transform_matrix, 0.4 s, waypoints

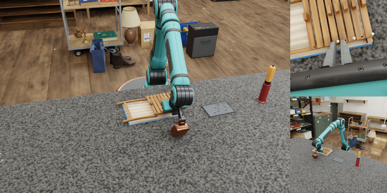R 590 -291 41, -56 16 -82, 28 96 0, 11. Base. Camera 1378 -928 855, -69 43 -58, 53 85 0
matrix: -0.784 0.277 -0.556 0.590 0.227 0.961 0.158 -0.291 0.578 -0.002 -0.816 0.041; gripper: 0.011
base: 0.000 0.000 0.000

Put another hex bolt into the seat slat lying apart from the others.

matrix: -0.797 0.260 -0.545 0.597 0.215 0.966 0.145 -0.288 0.564 -0.002 -0.825 0.057
